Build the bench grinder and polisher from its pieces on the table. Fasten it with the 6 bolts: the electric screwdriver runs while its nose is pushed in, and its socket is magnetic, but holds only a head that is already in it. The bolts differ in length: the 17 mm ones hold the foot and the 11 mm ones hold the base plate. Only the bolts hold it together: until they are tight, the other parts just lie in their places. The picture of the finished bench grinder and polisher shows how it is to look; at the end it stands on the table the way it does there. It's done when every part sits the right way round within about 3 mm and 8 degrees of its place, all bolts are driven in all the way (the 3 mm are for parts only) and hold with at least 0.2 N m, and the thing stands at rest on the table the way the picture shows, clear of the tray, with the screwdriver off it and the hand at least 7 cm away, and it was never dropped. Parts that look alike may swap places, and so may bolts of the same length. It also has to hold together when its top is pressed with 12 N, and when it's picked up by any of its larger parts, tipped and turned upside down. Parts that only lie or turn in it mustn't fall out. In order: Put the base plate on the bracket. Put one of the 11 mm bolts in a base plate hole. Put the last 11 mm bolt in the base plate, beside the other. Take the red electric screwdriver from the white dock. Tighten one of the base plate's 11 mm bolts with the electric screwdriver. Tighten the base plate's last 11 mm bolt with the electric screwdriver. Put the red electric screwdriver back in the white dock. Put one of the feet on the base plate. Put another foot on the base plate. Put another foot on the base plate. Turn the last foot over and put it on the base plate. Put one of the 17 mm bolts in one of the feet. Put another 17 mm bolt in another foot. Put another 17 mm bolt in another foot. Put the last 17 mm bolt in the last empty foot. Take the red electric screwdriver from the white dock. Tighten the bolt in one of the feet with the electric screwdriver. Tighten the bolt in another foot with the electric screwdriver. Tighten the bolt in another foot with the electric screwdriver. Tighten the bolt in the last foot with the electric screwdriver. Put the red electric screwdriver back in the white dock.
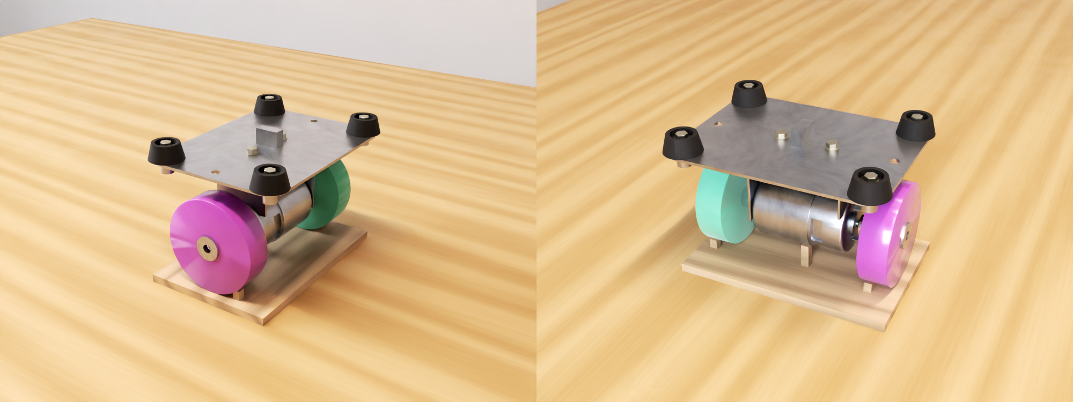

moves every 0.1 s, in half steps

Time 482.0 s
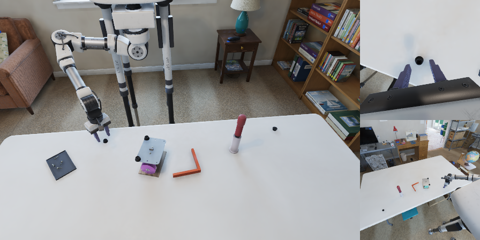C544 R396707434501600500431500428048e354607503

R500500500
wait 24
R500500500500500500487
R502502500
R502506500
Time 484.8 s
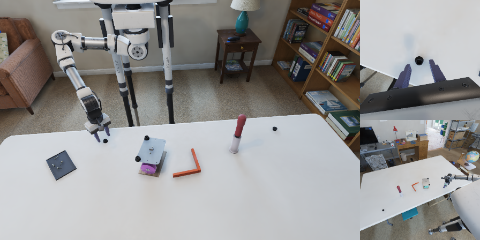C544 R396707434501600500431500428039e354607503

R502512500
R502516500
R502520500
R502520500
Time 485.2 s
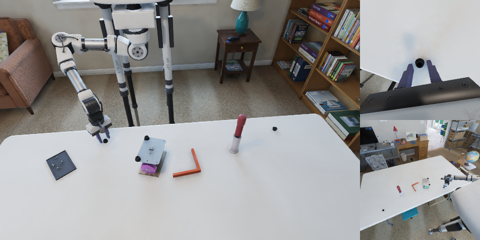C544 R397711435501600500431500428035e354609502

R500516500
R500510500
R500506500
hold
